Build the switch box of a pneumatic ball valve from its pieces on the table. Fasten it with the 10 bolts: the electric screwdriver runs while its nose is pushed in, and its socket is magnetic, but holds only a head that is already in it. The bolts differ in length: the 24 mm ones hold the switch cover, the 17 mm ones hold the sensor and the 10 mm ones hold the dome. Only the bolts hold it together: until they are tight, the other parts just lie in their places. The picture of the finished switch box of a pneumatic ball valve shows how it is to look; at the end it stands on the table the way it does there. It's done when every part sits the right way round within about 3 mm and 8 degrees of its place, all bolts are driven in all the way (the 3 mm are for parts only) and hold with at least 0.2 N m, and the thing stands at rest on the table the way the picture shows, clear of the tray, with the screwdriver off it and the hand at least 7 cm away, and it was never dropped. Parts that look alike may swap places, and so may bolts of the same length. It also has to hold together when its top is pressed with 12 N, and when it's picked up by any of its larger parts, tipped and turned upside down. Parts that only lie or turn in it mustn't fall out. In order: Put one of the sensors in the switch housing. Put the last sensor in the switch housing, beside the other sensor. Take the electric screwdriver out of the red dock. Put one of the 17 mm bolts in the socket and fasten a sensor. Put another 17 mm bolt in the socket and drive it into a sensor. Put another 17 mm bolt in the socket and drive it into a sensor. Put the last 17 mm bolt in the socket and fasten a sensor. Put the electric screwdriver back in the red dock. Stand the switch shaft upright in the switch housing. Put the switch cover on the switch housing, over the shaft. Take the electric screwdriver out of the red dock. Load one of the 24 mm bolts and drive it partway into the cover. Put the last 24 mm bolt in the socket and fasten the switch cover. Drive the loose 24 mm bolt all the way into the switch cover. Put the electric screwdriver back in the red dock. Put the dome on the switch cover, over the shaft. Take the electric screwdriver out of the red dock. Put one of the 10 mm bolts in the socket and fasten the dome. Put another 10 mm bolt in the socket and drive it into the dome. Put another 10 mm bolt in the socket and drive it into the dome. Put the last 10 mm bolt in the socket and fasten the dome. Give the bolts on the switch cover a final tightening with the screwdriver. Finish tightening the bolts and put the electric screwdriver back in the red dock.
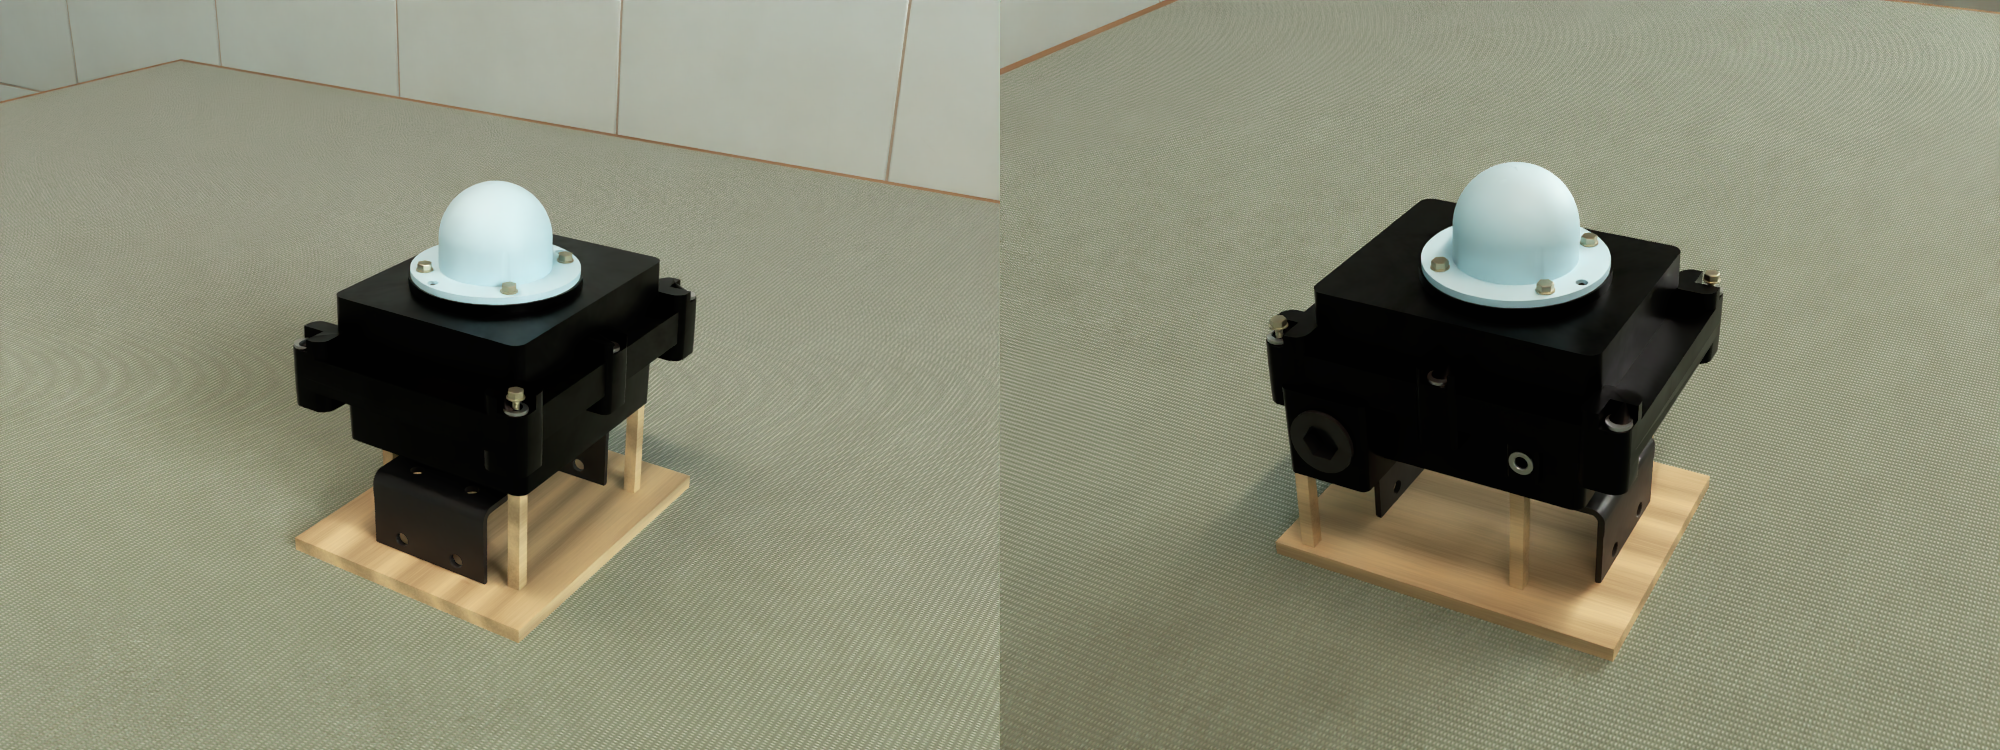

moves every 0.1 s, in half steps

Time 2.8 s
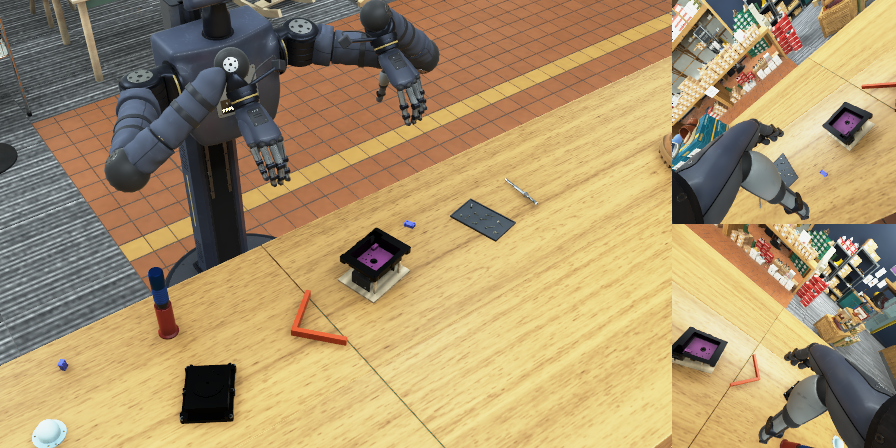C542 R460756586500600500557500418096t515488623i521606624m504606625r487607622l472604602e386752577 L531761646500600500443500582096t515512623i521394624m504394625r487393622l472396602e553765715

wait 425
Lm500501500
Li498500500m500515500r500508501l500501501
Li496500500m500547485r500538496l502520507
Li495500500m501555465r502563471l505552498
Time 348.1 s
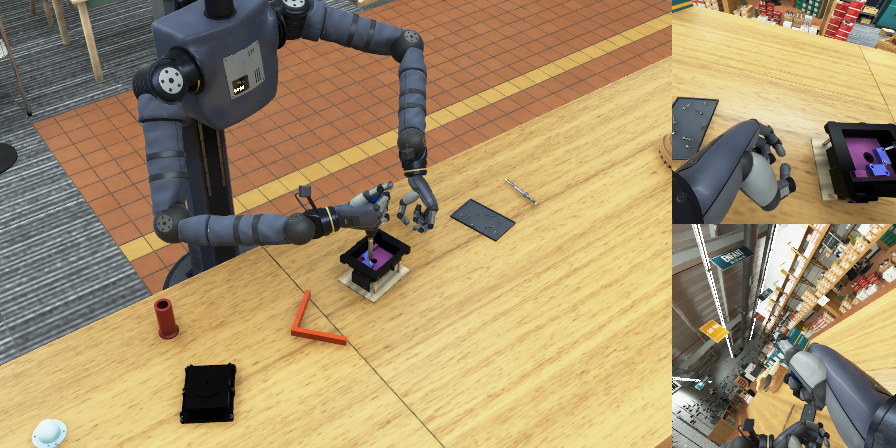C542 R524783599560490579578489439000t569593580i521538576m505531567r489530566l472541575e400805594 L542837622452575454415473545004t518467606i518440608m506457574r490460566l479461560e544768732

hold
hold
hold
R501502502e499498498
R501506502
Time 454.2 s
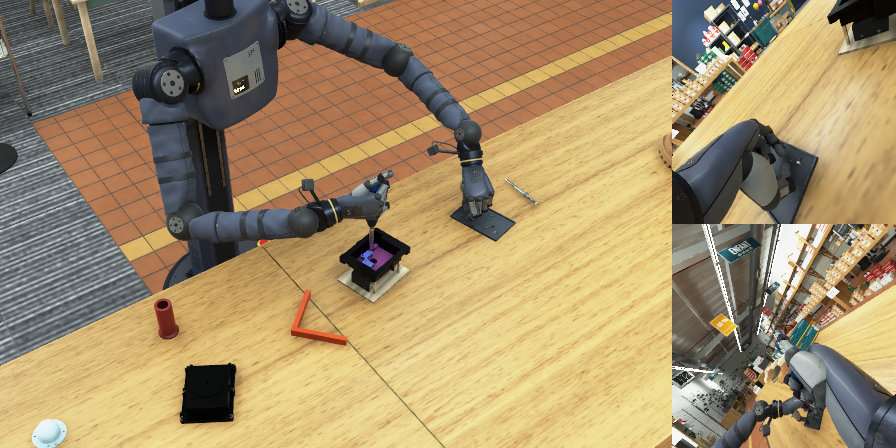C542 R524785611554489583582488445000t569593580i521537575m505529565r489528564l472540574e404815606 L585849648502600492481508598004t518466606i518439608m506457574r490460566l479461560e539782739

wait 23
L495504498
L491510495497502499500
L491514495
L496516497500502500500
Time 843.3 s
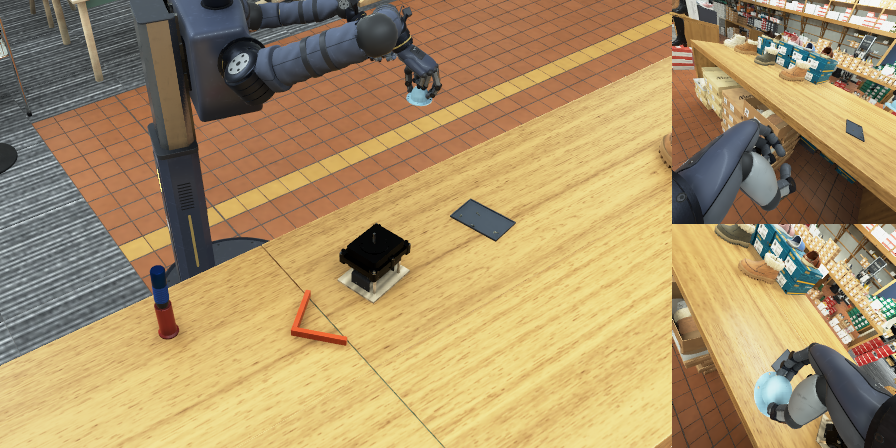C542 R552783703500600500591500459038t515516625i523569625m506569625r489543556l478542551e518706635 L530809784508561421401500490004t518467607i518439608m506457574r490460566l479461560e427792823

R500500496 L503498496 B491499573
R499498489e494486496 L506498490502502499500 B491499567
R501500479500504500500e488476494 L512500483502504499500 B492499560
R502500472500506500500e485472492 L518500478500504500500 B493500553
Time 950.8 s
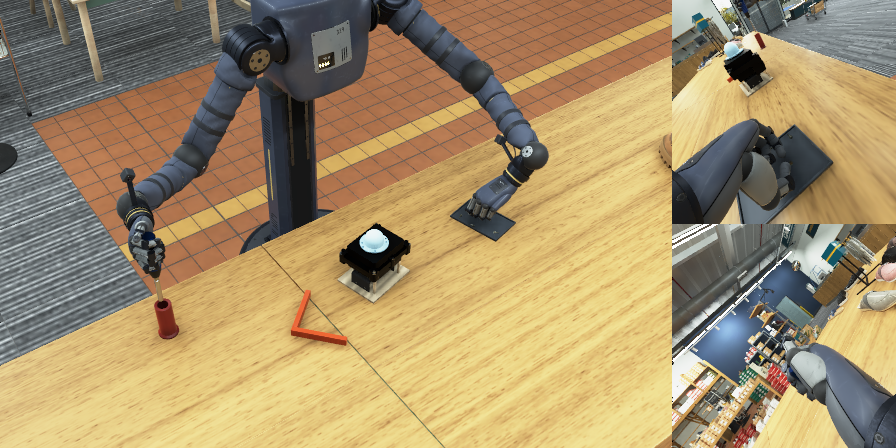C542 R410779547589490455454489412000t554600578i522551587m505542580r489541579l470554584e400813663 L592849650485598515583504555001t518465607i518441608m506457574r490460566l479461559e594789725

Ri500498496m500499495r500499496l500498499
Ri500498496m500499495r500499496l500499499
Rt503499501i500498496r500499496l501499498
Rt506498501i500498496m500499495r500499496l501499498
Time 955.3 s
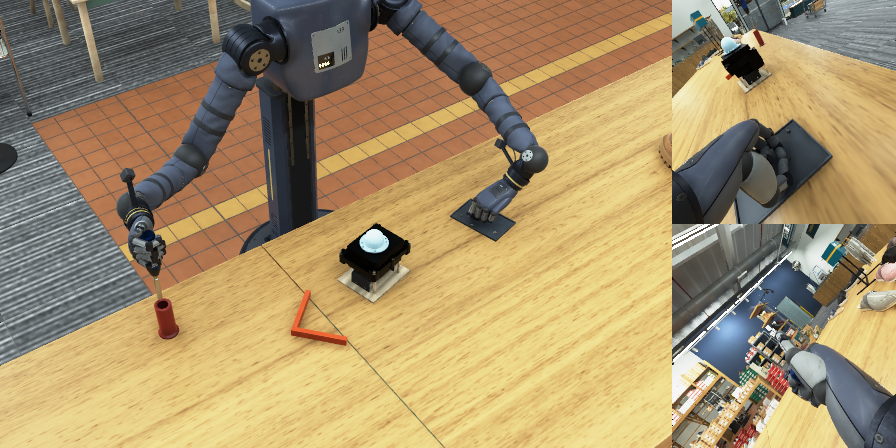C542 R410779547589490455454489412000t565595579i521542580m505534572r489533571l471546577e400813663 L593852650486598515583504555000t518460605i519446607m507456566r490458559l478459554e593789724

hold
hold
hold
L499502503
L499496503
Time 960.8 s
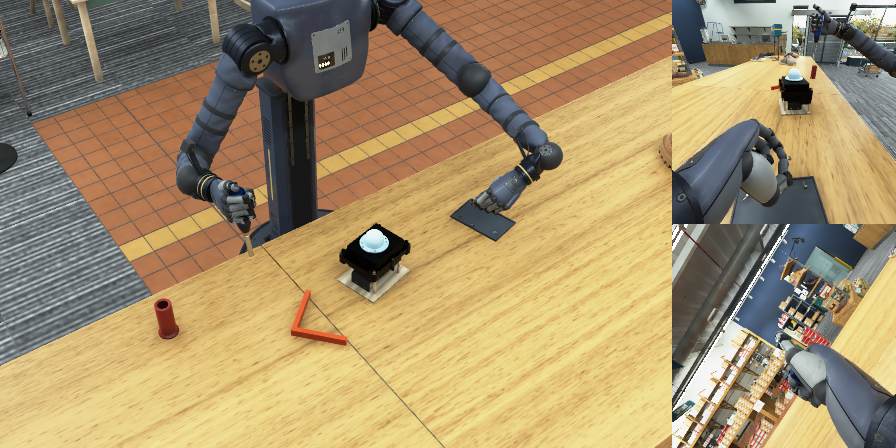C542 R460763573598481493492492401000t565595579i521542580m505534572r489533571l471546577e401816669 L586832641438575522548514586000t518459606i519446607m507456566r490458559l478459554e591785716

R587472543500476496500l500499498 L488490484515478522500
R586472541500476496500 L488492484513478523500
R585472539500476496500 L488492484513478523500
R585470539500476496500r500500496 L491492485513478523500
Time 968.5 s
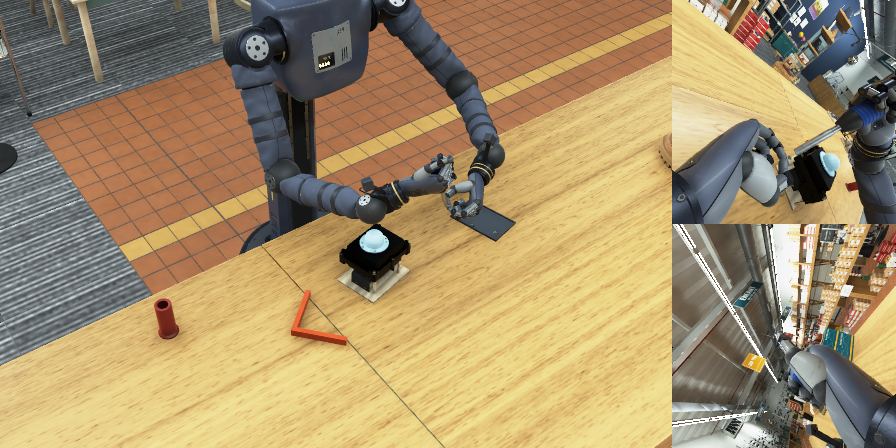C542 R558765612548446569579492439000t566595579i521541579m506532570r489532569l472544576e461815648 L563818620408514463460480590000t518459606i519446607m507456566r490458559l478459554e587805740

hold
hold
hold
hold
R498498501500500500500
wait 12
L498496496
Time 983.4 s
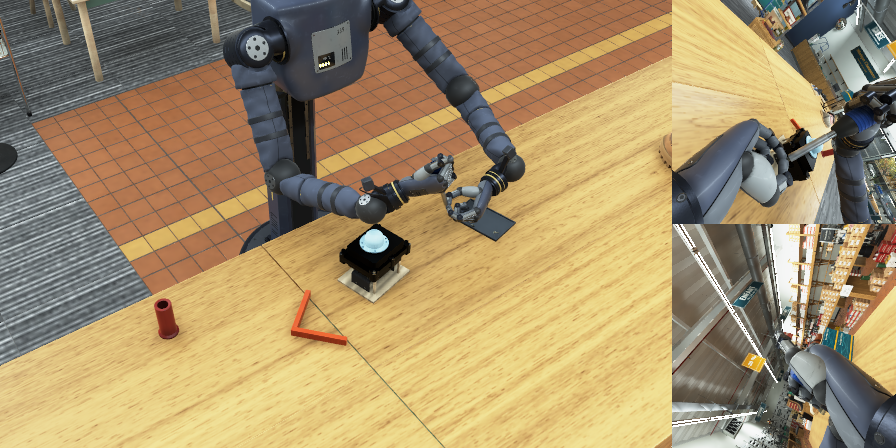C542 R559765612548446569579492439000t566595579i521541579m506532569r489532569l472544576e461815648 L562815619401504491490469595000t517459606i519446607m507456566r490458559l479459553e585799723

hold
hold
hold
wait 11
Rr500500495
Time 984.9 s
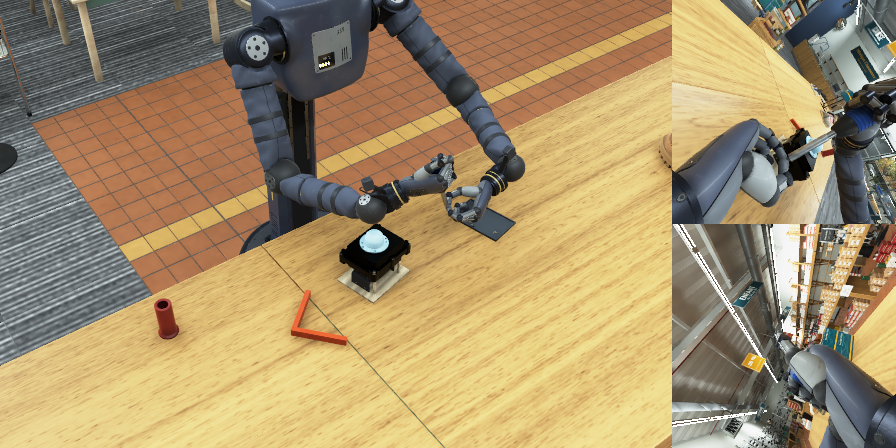C542 R559765612548446569579492439000t566595579i521540579m506532569r489532569l472544576e461815648 L562815619401504491490469595000t518459606i519447607m507456566r490458559l479459553e585799723

L498496501499498498500
L499496503497490495500
Rl500499498 L501498502494484492500
L499498503494480492500
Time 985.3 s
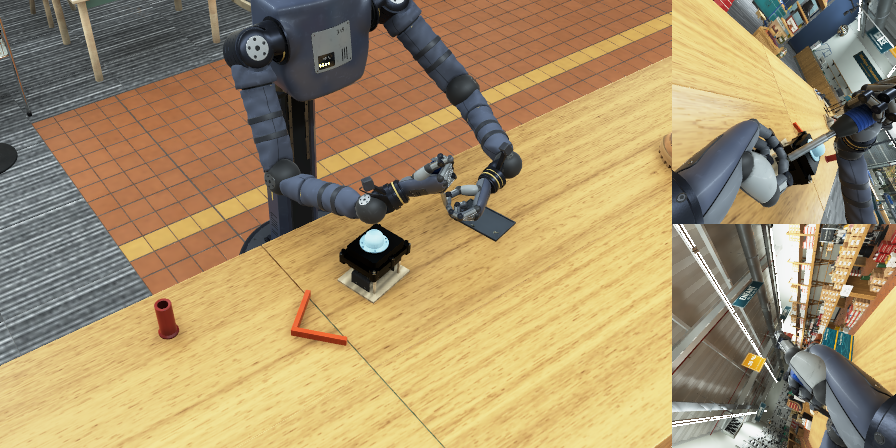C542 R559765612548446569579492439000t566595579i521540578m506532569r489531568l472543576e461815648 L562815619402507484483472594000t518459606i519446607m507456566r490458559l479459553e586800727

L497498504494478492500
Rl500499497 L497498504494480492500
L499496503494480492500e510504535
L501498502496478491500
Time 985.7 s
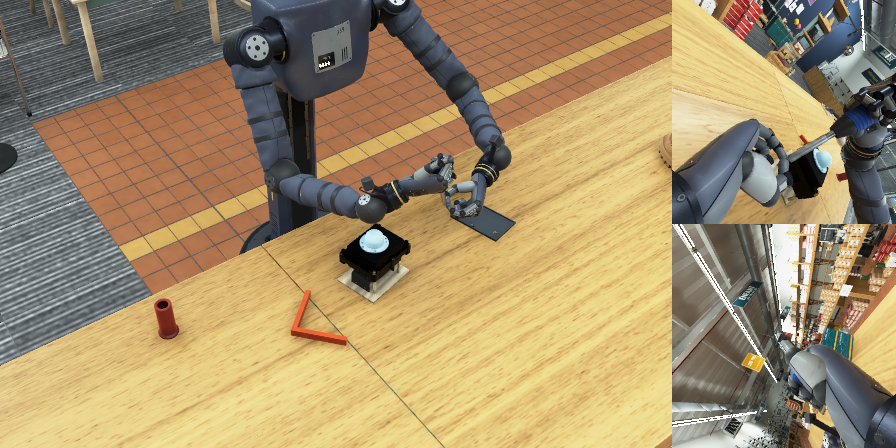C542 R558765612548446569579492439000t566595579i521540578m506532569r489531568l472543576e461814648 L562815619406512469467478592000t518460606i519446607m507456566r490458559l479459553e587803735

Rm500501494 L499500503496478491500
L499500503494480492500
L498498501494480492500
Ri500499495 L498498501494480492500
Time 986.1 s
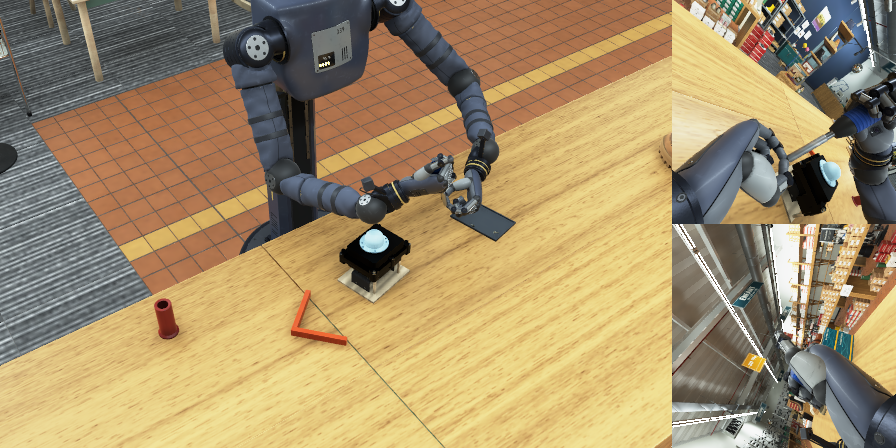C542 R559765613548446569579492439000t566595579i521540578m506532569r489531568l472543576e461814649 L562815618413517454451484586000t518460606i519447607m507456566r490458559l479459553e589803742

L498498501494482492500
L499498503t501497498
hold
hold
hold
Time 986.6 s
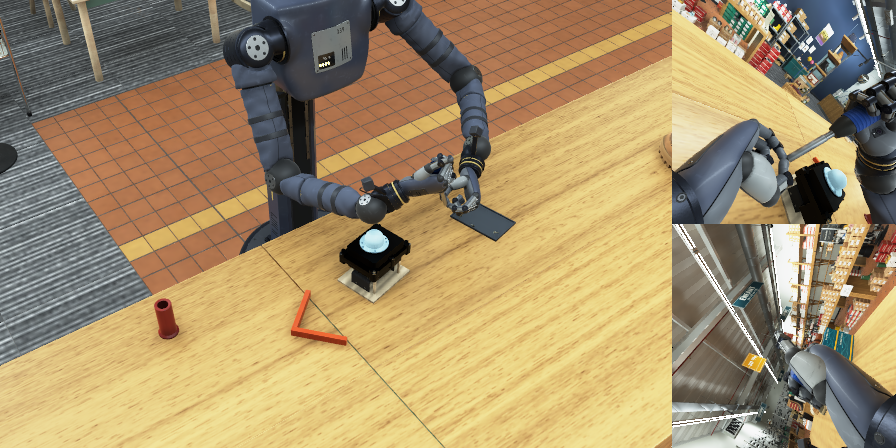C542 R559765612548446569579492439000t566595579i521540578m506532569r489531568l472543576e461814648 L562815618418519446444488582000t518460606i519447607m507456566r490458559l479459553e590802744

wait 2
L499502503t501496498r500499499
L500504504m500500499
L502506504l500499499
L502506504
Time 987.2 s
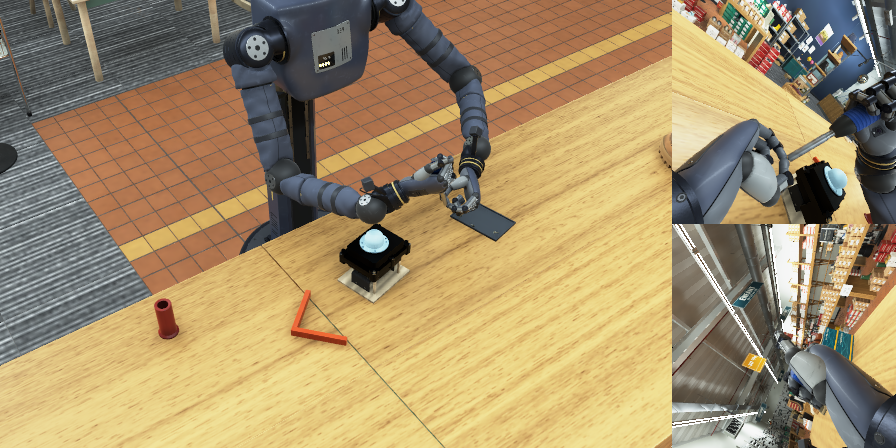C542 R559765613548445569579492439000t566595579i521540578m506532569r489531568l472543576e461815649 L563815619418518446444488582000t519459606i519447608m507456565r490458558l479459553e590803745

Lr500500499
Li501503498
hold
hold
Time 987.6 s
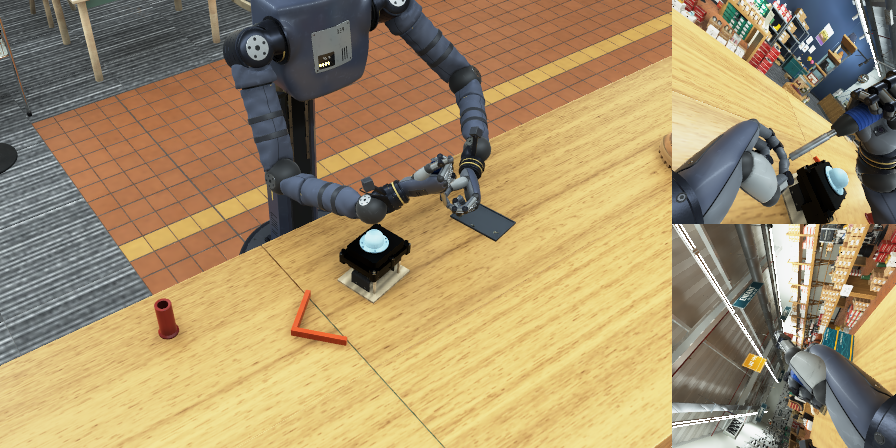C542 R559765613548445569579492439000t566595579i521540578m506532569r489531568l472543576e461815649 L563816619418519446444488582000t519459606i519446607m507456565r490458557l478458552e590803745

Lt500497498
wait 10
Li500503499
hold
hold
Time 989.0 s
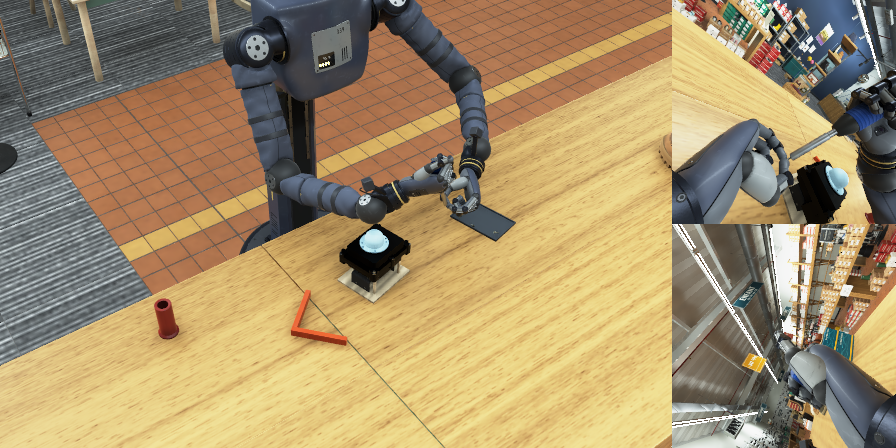C542 R559765613548445569579492439000t566595579i521540578m506532569r489531568l472543576e461815649 L563816619418519446444488582000t518459606i519447608m507456565r490458557l478458552e590803745

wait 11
L500500500t500498499i500501499
Lt500501500i500499500
L498500501t500502500i500498500
Lt500503500i500497500
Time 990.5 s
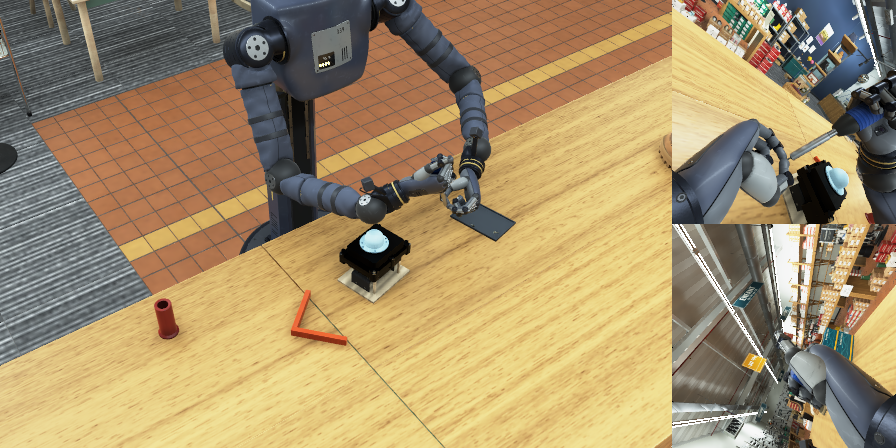C542 R559765612548446569579492439000t566595579i521540578m506532569r489531568l472543576e461814649 L563816619418519446444488582000t518460606i519446607m507456565r490458557l478458552e589803745

Rr500500495 Lt500506500i499494500m500500502r500500502l500501502
Lm500500506r500502503
L500500500t499504500r500503504l501502503
Lm500500506r500502504l500501502
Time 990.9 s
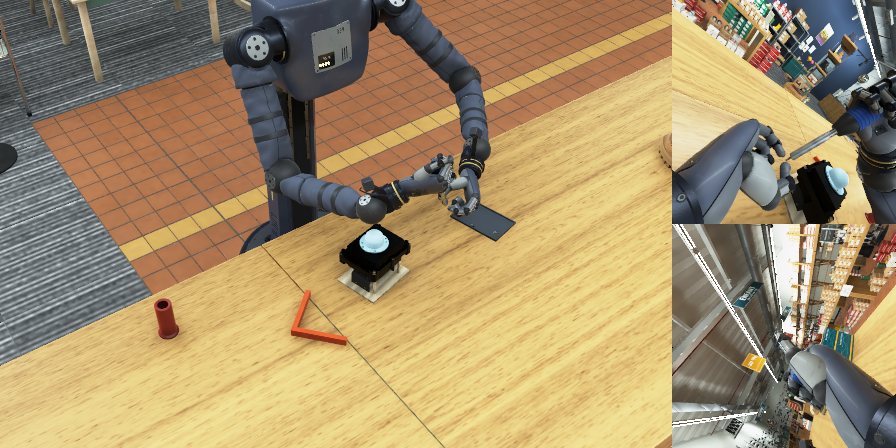C542 R559765612548446569579492439000t566595579i521540578m506532569r489531568l472542576e461814649 L563816619418519446444488582003t518466606i518440608m507456569r490460560l478460554e589803745

L508502507m500501504r500502503
L521504517r500500502l500500502
R496488500498500501500 L533504518m500500502r500500502
R490474498495502504500 L536502512500502496500
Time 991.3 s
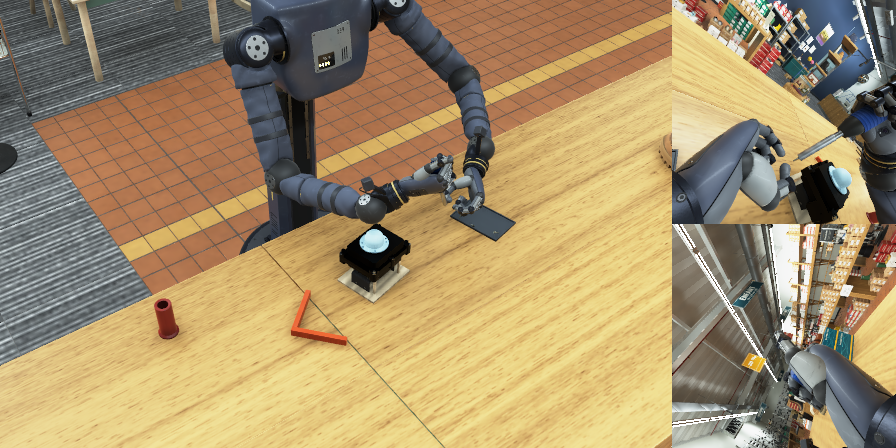C542 R558764612548446569579492439000t566595579i521540578m506532569r489531568l472542576e461814648 L567817621418519446444488582003t517466606i518440608m507457573r490461564l478460557e589804747

R473464489491504509500 L522494490499506489500r500500502l500500502
R449462476484506512500 L497484461500510480500r500499501
R433466465478508515500e425476449 L478478444501514473500r500499501l501501502
R425474463475510518500 L470476441501516469500r500499501
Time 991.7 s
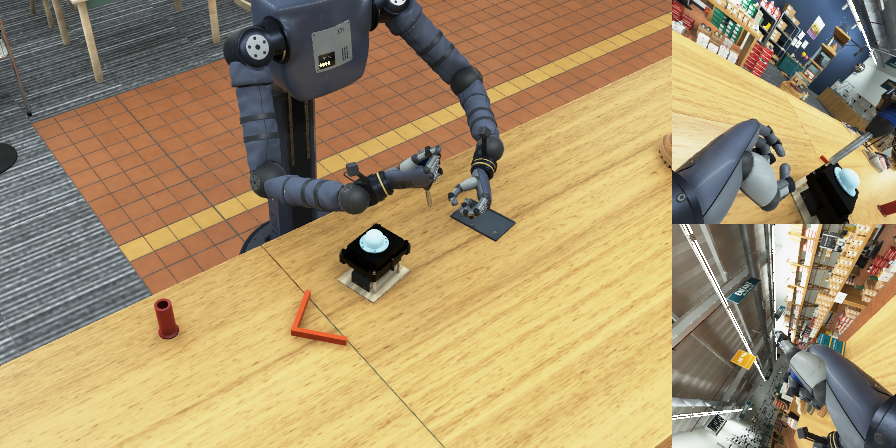C542 R549758608555458572577492436000t566595579i521540578m506532569r489530568l472542576e450811640 L568815615417530452449495586003t517466606i518440608m507457574r490460565l478461559e590801739

R423486463474510519500 L467478445501516469500
R422496466474510519500 L468480447499514470500e501462431
R428512465475510518500 L468482447500514471500
R437526465479508517500 L467480449501514473500
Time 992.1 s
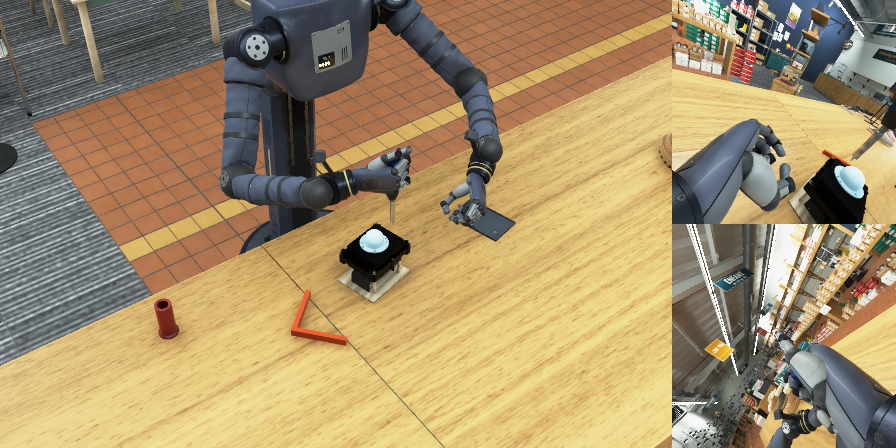C542 R533758600566481573572490432000t567595579i521540578m506532568r489530567l472542576e433805633 L561811603421548462460505591003t517466606i518440608m507457574r490460566l479461559e590793724

R457540474485506511500 L471484458500512478500
R481548489492502506500 L480486467499508483500
R498544501 L490492483499504489500
R503534505 L497494495
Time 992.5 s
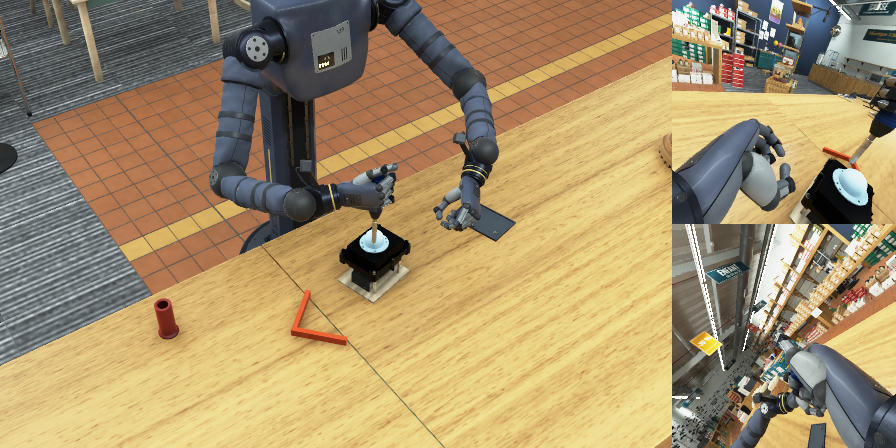C542 R527768596568489572571489431000t567595579i521540578m506532568r489530567l472542576e428806635 L556809596425558468467510594003t517466606i518440608m507457574r490460566l479461559e587788714

R501520506
hold
L498500501
R500498500
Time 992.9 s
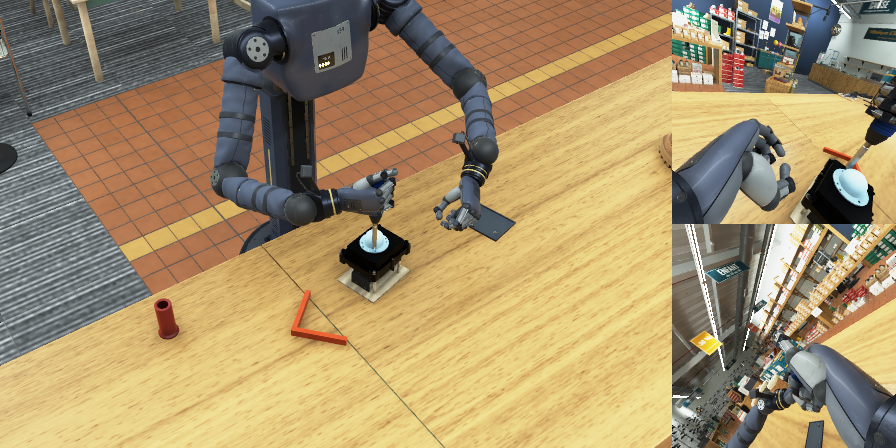C542 R527771597568489572571489431000t567595579i521540578m506532568r489530567l472542576e429807636 L556809596426558467467510594003t517466606i518440608m507457574r490460566l479461559e587788714

hold
hold
hold
hold
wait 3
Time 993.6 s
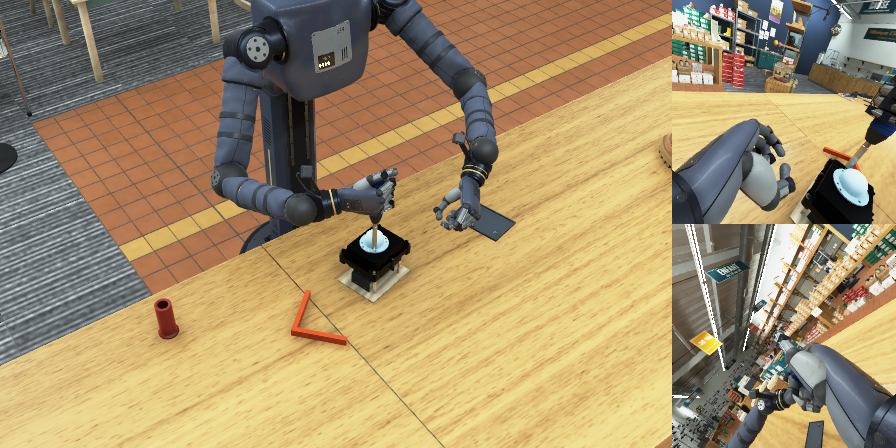C542 R527771597568489572571489431000t567595579i521540578m506532568r489530567l472542576e429807636 L556809596426558467467510594003t517466606i518440608m507457574r490460566l479461559e587788714

hold
hold
hold
hold
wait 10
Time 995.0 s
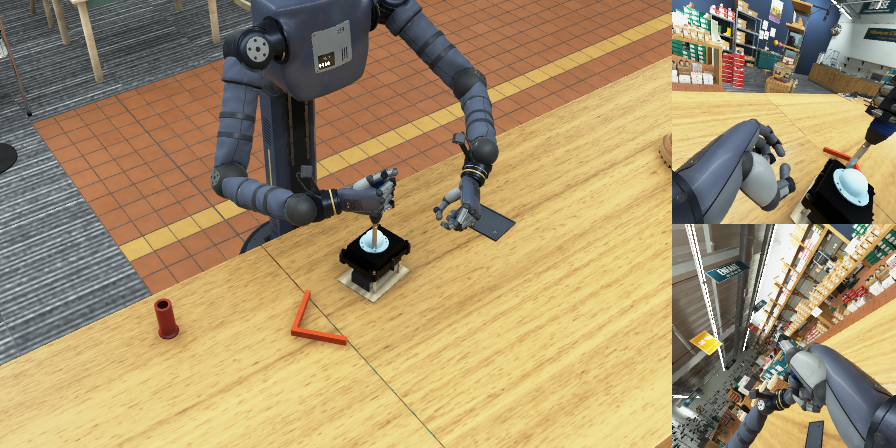C542 R527771597568489572571489431000t567595579i521540578m506532568r489530567l472542576e429807636 L556809596426558467467510594003t517466606i518440608m507457574r490460566l479461559e587788714

R503500501
R504502500
hold
hold
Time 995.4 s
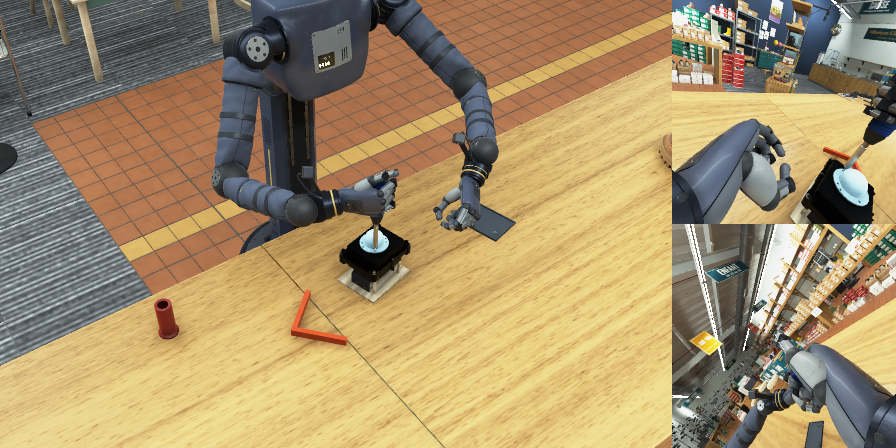C542 R528771596568489572571489431000t567595579i521540578m506532568r489530567l472542576e429807636 L556809596426558467467510594003t517466606i518440608m507457574r490460566l479461559e587788714

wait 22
R501500502
R501502502
R500504500
R500504500
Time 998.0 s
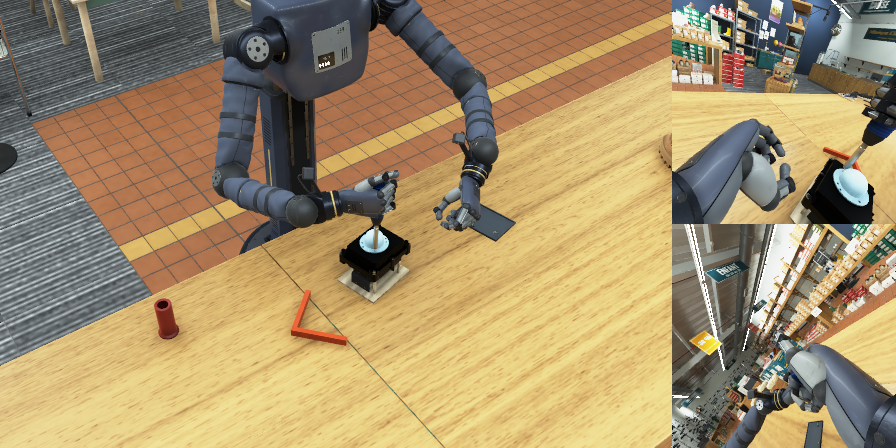C542 R528772596568489572571489431000t567595579i521540578m506532568r489530567l472542576e429808636 L556809596426558467467510594003t517466606i518440608m507457574r490460566l479461559e587788714

hold
hold
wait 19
R499500503
R501502502
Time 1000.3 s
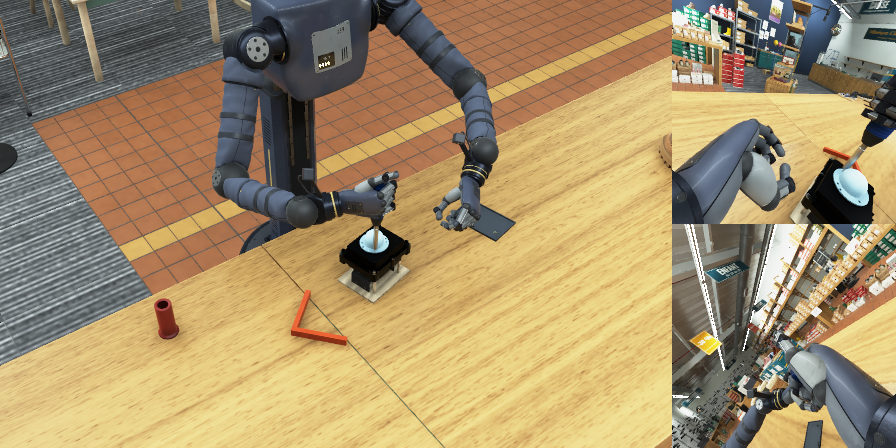C542 R528773597568489572571489431000t567595579i521540578m506532568r489530567l472542576e429808636 L556809596426558467467510594003t517466606i518440608m507457574r490460566l479461559e587788714

hold
R501502502
hold
R499502503
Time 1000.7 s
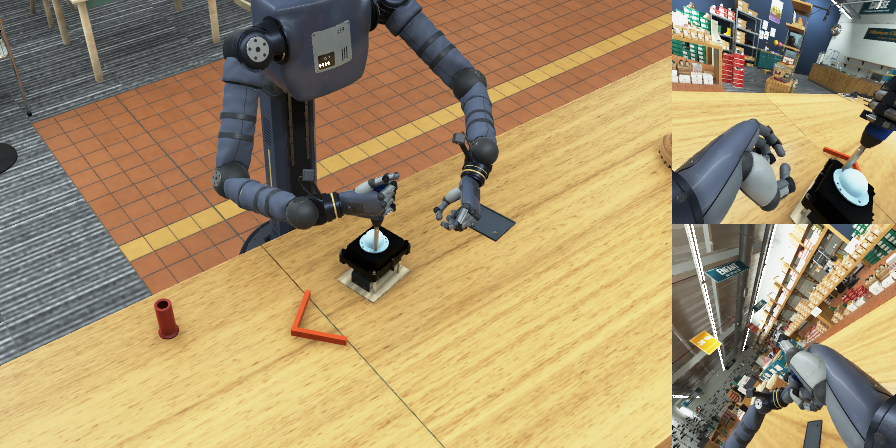C542 R528773597568489572571489431000t567595579i521540578m506532568r489530567l472542576e430808637 L556809596426558467467510594003t517466606i518440608m507457574r490460566l479461559e587788714

hold
hold
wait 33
R501502502
R501510502
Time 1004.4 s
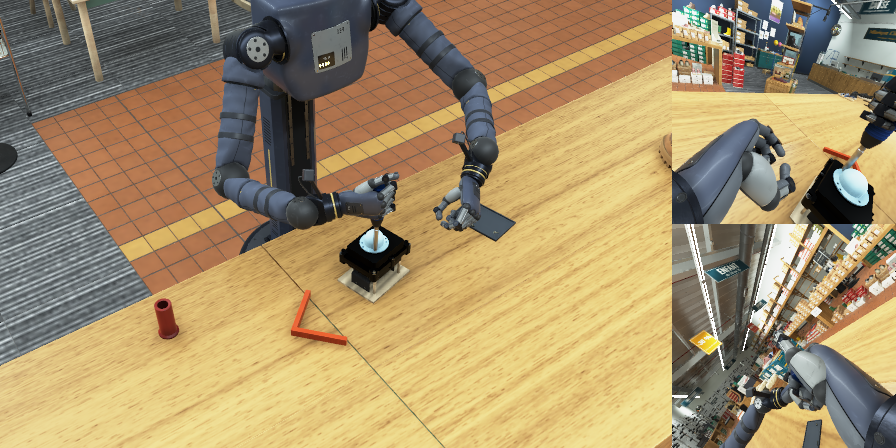C542 R528774597568489572571489431000t567595579i521540578m506532568r489530567l472542575e429808637 L556809596426558467467510594003t517466606i518440608m507457574r490460566l479461559e587788714

R502516504
R504518503
R503518501
R503516501
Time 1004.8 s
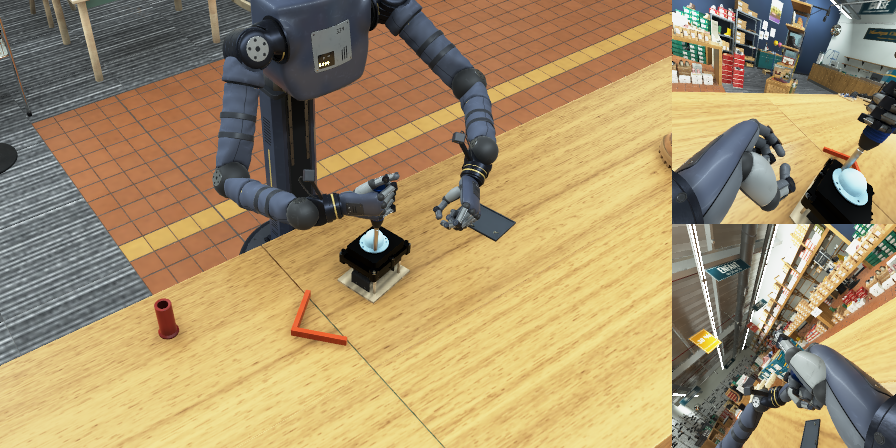C542 R528775597568490572571488431000t567594579i521540578m506532568r489530567l472542575e430808637 L556809596426558467467510594003t517466606i518440608m507457574r490460566l479461559e587788714

R503516501
hold
R501516497
R501516497
